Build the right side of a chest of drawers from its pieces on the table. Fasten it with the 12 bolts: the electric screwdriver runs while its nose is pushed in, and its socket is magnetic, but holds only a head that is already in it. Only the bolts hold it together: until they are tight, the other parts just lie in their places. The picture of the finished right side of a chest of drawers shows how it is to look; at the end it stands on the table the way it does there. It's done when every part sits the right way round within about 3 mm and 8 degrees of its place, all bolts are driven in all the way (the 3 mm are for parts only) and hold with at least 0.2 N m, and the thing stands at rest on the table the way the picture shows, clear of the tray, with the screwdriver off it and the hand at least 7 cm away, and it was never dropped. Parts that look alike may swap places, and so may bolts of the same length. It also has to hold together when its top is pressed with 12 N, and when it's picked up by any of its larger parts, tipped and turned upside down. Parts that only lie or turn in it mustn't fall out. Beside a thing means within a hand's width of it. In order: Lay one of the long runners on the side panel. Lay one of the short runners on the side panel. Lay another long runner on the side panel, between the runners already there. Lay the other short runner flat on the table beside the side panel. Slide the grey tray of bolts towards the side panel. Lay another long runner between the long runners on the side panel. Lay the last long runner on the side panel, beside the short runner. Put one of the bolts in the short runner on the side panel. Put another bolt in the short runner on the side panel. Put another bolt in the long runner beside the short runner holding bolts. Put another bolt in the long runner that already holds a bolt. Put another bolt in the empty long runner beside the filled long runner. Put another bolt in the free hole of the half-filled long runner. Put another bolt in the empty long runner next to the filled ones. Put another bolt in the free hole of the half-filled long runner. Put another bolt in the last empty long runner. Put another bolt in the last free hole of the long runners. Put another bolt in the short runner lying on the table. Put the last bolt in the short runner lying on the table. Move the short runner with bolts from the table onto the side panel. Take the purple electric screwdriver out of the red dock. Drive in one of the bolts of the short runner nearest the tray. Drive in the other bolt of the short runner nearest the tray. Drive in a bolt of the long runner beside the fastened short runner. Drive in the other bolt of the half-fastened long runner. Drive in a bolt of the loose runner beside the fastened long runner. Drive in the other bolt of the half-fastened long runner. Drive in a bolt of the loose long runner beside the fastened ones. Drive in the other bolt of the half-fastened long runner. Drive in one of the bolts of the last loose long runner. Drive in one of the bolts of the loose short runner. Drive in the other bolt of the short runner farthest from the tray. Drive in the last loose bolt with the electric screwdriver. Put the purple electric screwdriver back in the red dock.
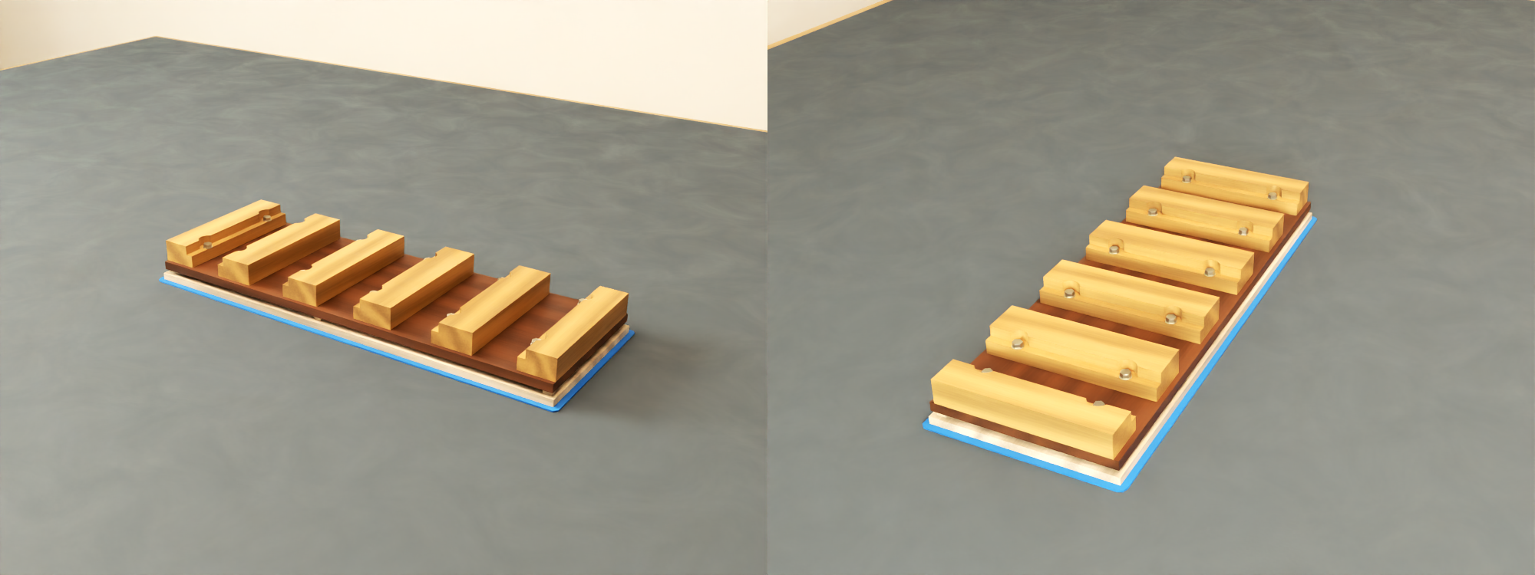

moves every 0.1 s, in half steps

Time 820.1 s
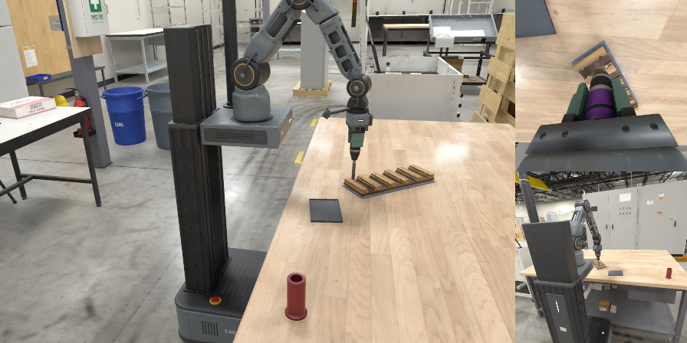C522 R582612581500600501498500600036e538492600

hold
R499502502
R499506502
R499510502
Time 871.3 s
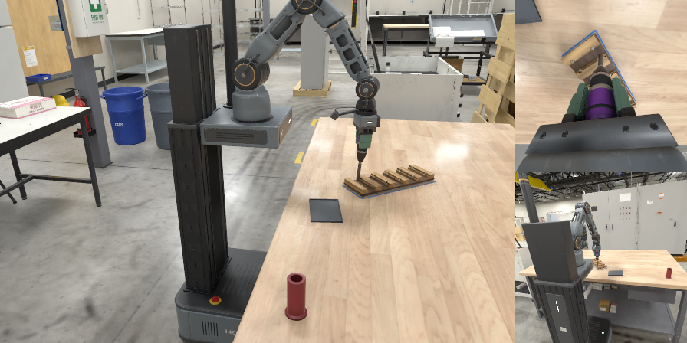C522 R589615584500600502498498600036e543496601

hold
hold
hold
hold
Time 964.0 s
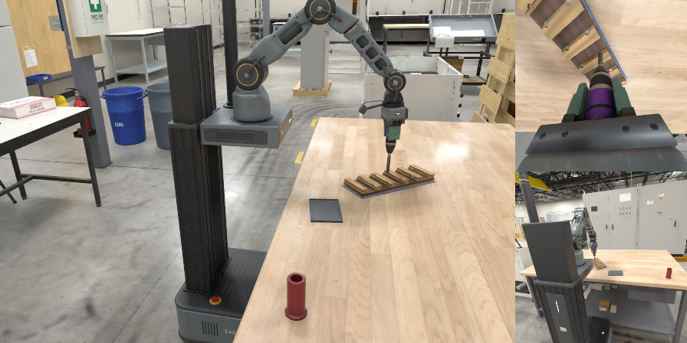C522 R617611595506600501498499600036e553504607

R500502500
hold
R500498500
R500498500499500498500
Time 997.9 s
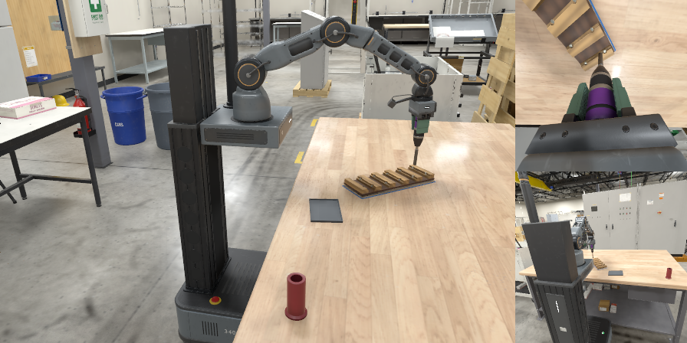C522 R644609603506600501498500600036e565522611

hold
hold
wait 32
R499500502
R499500504
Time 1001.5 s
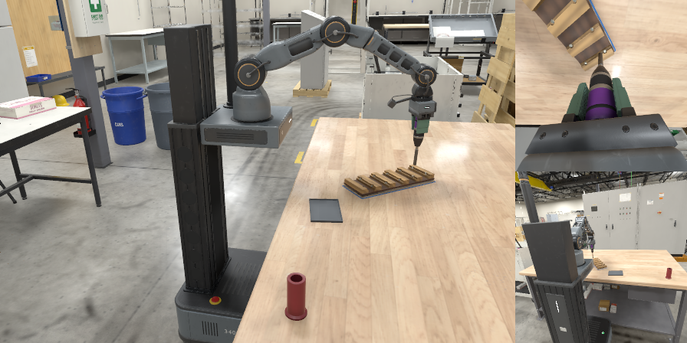C522 R644609603506600501498500600036e565522611

R498502508
R499502510
R498504512
R499506510
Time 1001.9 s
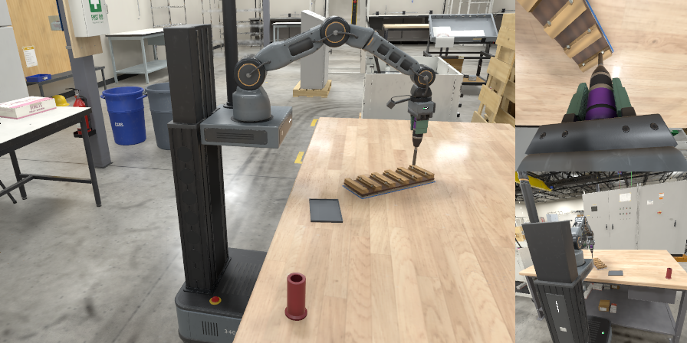C522 R644610605506600501498500600036e565522612

R498506506
R499504504
R499502502
R500500500
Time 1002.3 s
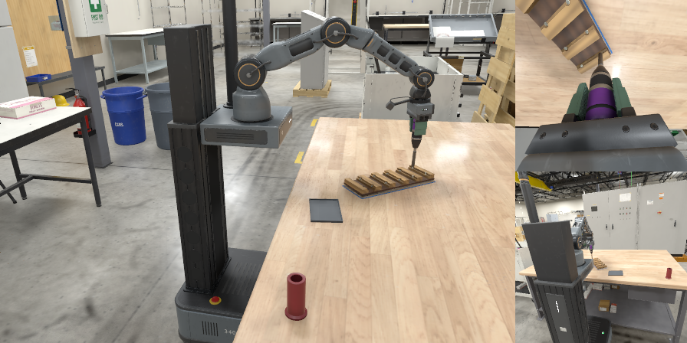C522 R644611606506600501498500600036e566523613

R501500498
hold
hold
hold
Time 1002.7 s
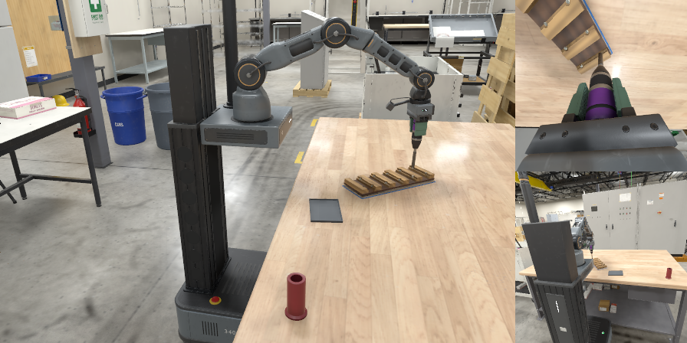C522 R644612606506600501498500600036e566523612

hold
hold
hold
hold
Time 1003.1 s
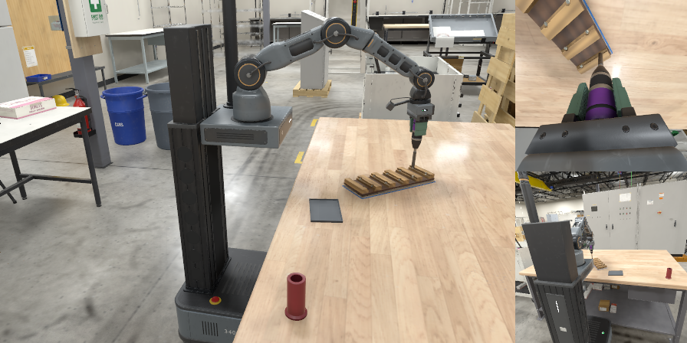C522 R644612606506600501498500600036e566523612

hold
hold
hold
hold
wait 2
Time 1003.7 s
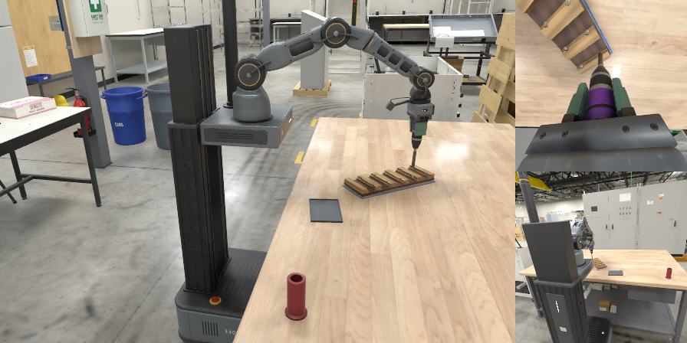C522 R644612606506600501498500600036e566523612

hold
hold
hold
R500500500
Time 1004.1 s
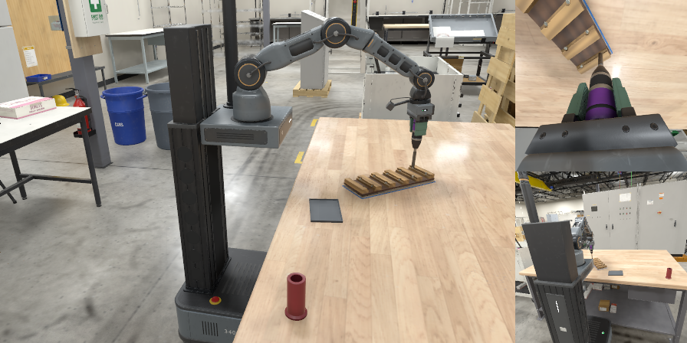C522 R644612606506600501498500600036e566523612

R500504500
R500508500
R500512500
hold
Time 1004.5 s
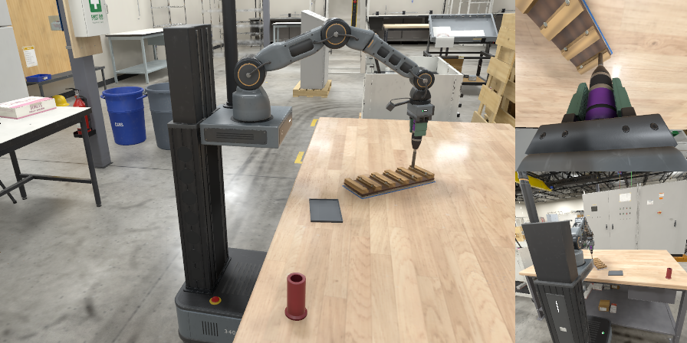C522 R644612606505600501498499600036e566524612

hold
R500508500
R500510500
hold
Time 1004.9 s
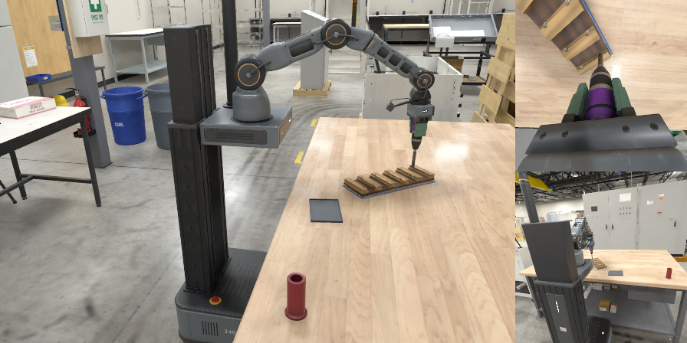C522 R644613606505600501498500600036e566524612

hold
R500510500
hold
hold
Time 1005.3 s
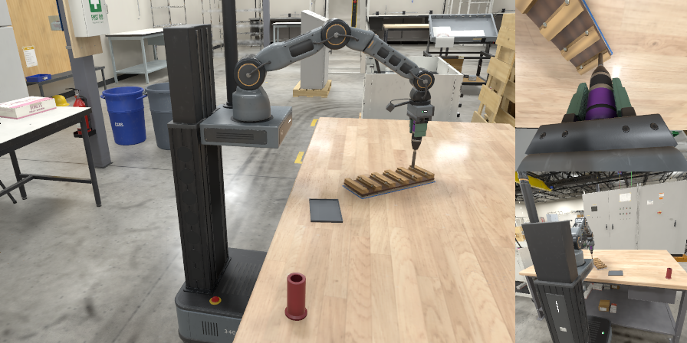C522 R644613606505600501498500600036e566524612

R501510498
hold
R500510500
R500510500
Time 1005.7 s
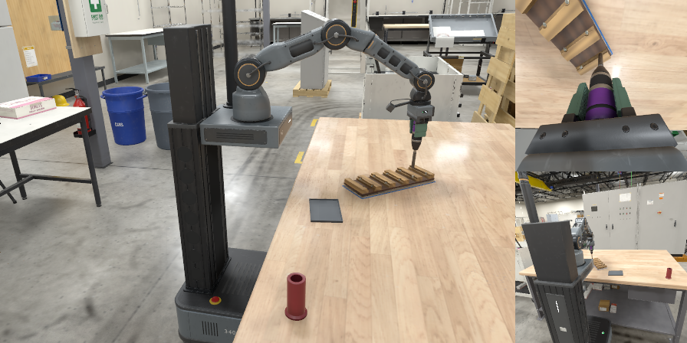C522 R644613606505600501498499600036e566524612

hold
hold
R500510500
hold
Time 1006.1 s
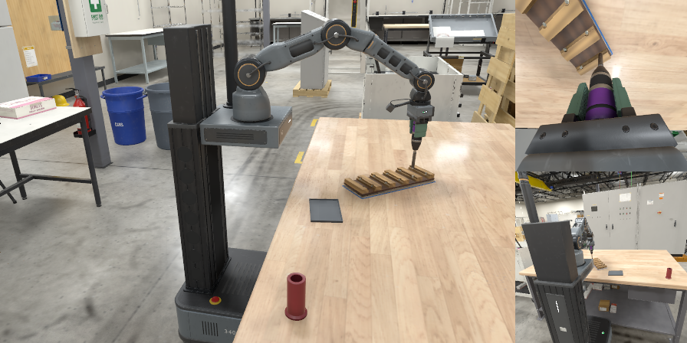C522 R644613606505600501498499600036e566525612

hold
R500510500
hold
hold
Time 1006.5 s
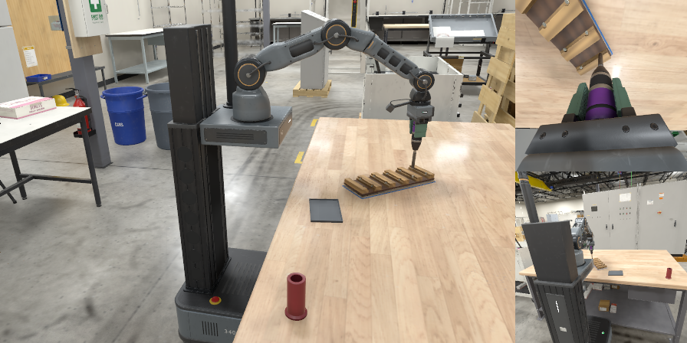C522 R644613606505600501498500600036e566525612

R502510499
hold
R500510500
R500510500
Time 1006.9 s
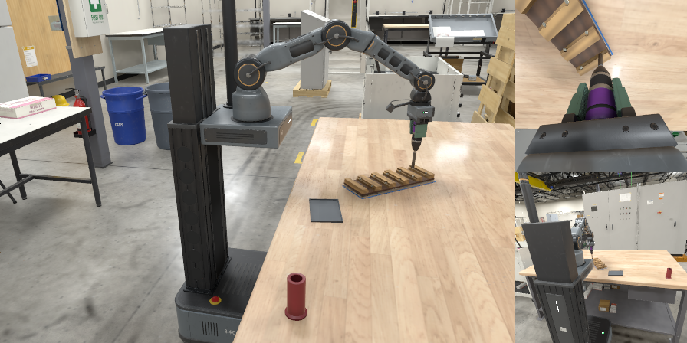C522 R644614606505600501498499600036e567525612

hold
hold
hold
hold
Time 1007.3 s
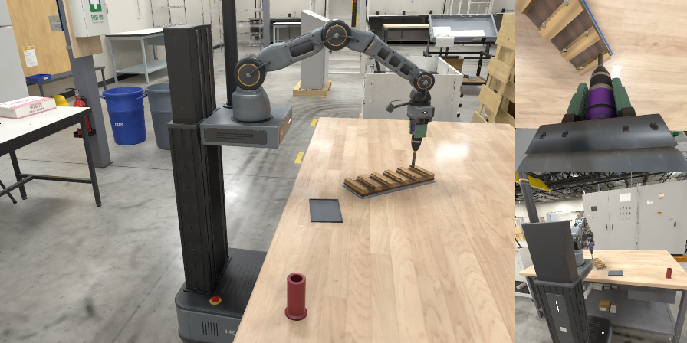C522 R644614606505600501498499600036e567525612

R500510500
hold
hold
hold
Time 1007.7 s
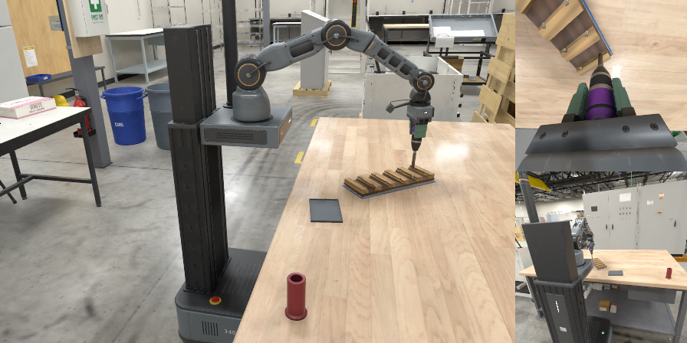C522 R644614606505600501498500600036e567525612

R502510499
hold
R500510500
R500510500
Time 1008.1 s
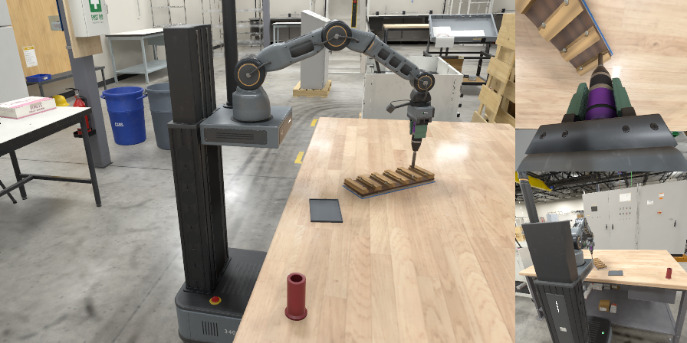C522 R644614606505600501498499600036e567525612

hold
hold
hold
hold
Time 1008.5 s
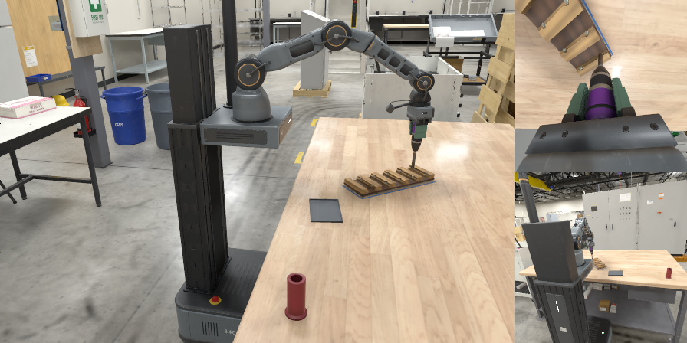C522 R644614606505600501498499600036e567525612

hold
R500510500
hold
R502510499
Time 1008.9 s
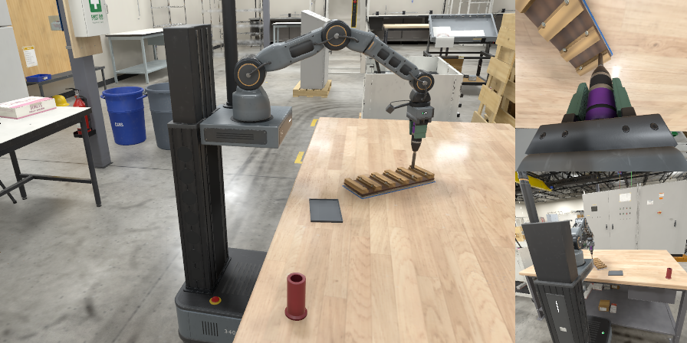C522 R644614606505600501497500600036e567525612

hold
hold
hold
hold
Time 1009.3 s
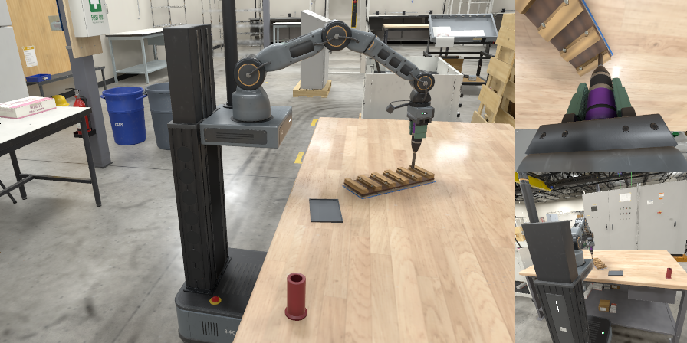C522 R644614606505600501498499600036e567525612

hold
hold
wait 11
R500496500
R501472498
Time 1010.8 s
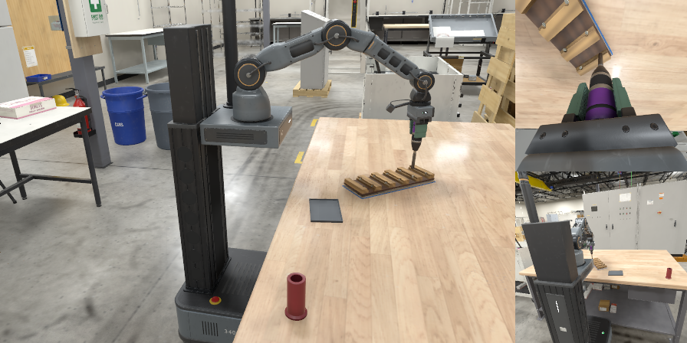C522 R644614606505600501498499600036e567525612

R501464498
R500466500
R501482496
R505494489
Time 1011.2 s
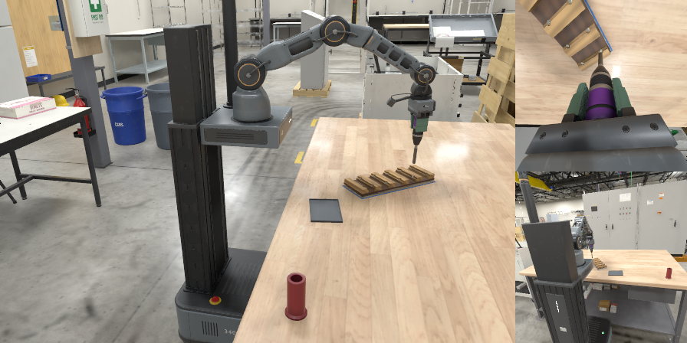C522 R644608606506600501498500600036e565522612

R511500478
R516500467
R521500458
R522500456
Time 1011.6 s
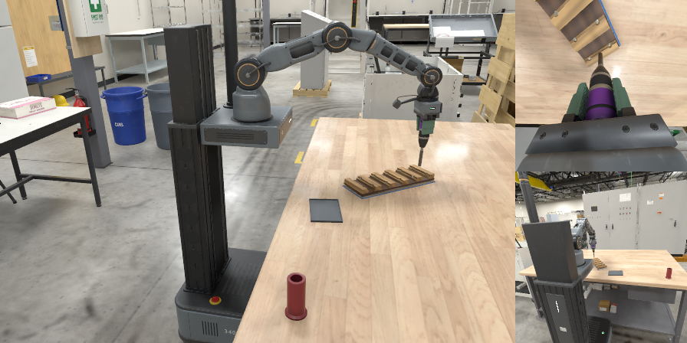C522 R648609598506600501498499600036e567526609

R519500464
R514498475
R508498488
R502498494
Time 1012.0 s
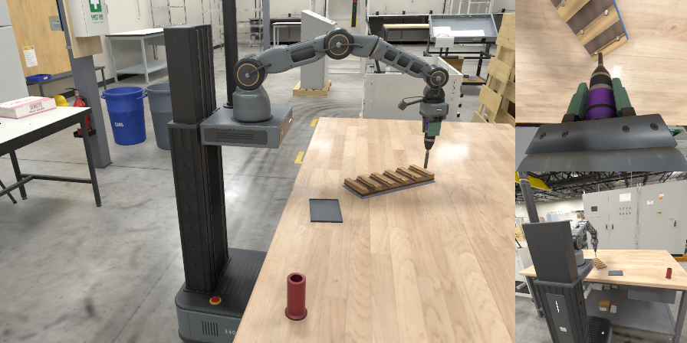C522 R650609594506600501498499600036e568532607

hold
hold
hold
R500498500
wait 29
R501500496
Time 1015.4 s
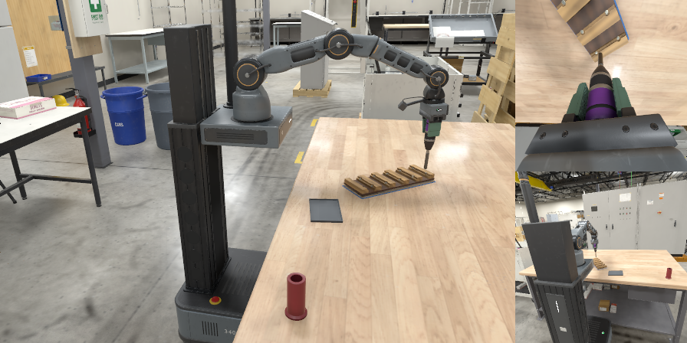C522 R650609594506600501498500600036e568532607

R502502492
R501504490
R499504489
R499508489
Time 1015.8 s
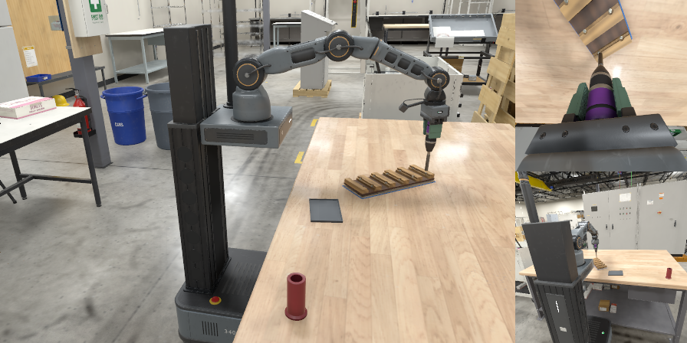C522 R651610592506600501498500600036e569533606

R500508492
R501506496
R500502500
R500502500
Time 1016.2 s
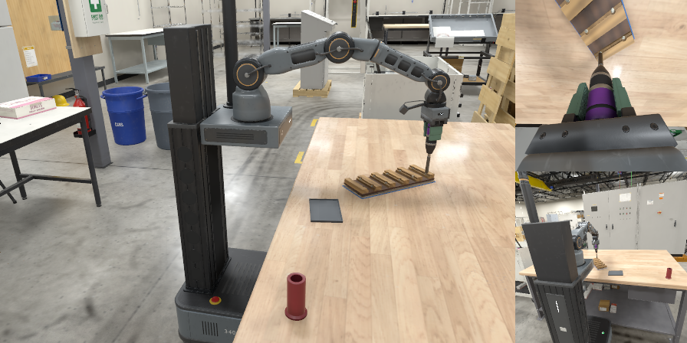C522 R651611591506600501498500600036e569535605

R500504500
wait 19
R500500500
R500498500
R499496502
R498494501
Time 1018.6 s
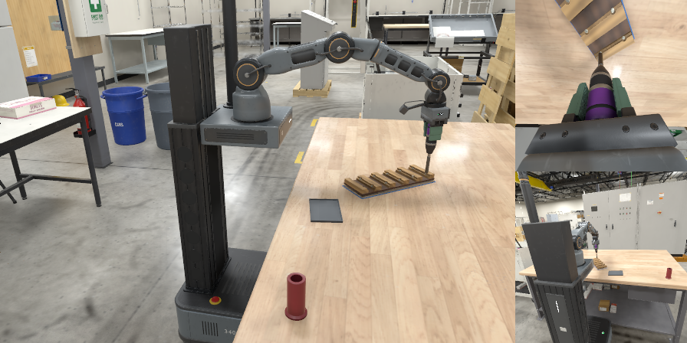C522 R651611591506600501498500600036e569534605

hold
hold
hold
hold
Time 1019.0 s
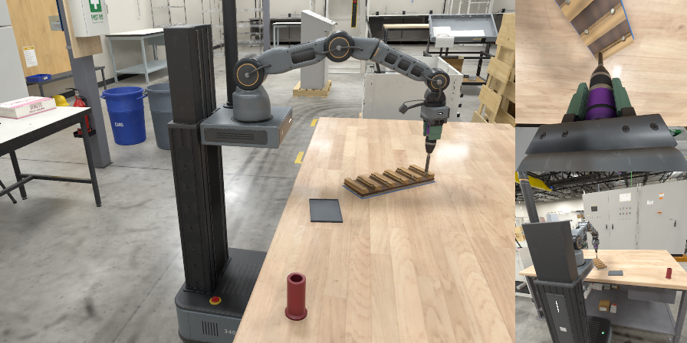C522 R650611591506600501498500600036e569534605

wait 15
R498500499
R498502499
hold
R500500500
R498502499
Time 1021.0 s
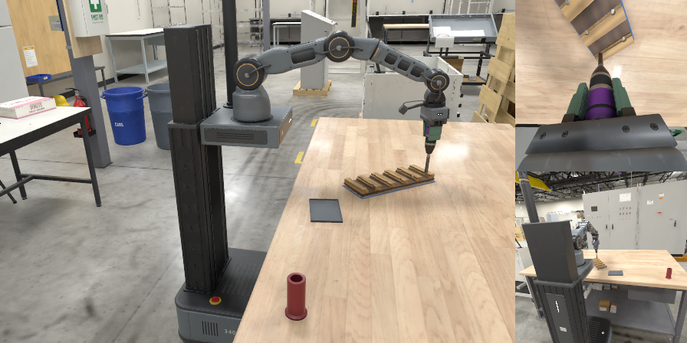C522 R650611591506600501498500600036e569534605

R499502498
hold
R500504500
hold
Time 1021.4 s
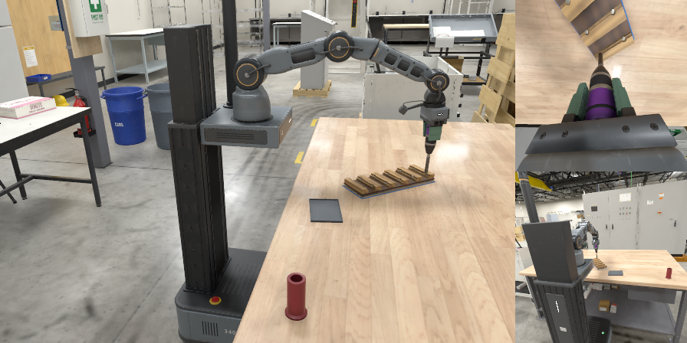C522 R650611591506600501498499600036e569534605

hold
R500502500
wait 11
R500504500
R500506500
R500508500
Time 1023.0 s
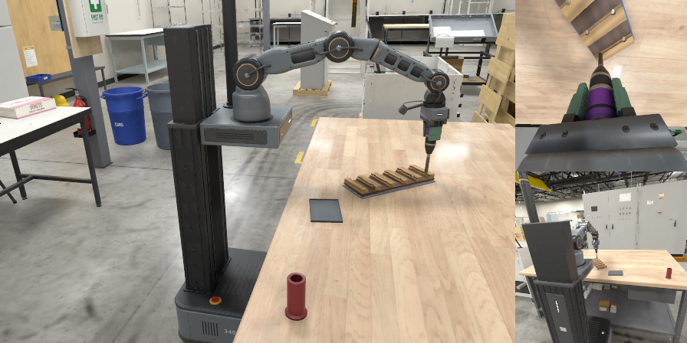C522 R650612591506600501498499600036e569534605

hold
R500508500
hold
hold
